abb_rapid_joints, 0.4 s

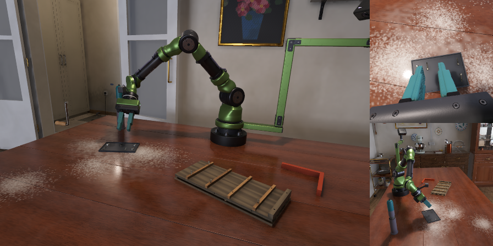R joints 46 40 -36 98 45 81 24, 264 -398 89, 58 13 -80, 31 -95 7, 28. Camera 1030 119 371, -91 -30 -27, -32 95 3
MoveAbsJ [45.7,40.3,-36.1,97.8,44.5,80.9,24.1], vmax, fine, tool0;
g_MoveTo 27.8;

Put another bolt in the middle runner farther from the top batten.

MoveAbsJ [53.9,50.4,-31.8,91.2,47.2,86.4,20.5], vmax, fine, tool0;
